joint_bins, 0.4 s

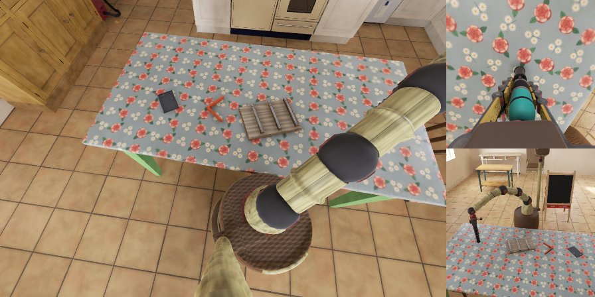R joints 72 43 16 55 -1 67 24, 263 -724 919, -2 1 -100, -100 10 2, 34. Torso joints 155. Base. Camera 31 163 1624, 38 -12 -91, -31 -95 0

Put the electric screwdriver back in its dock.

128 130 130 129 128 124 128 0 128 128 128 128
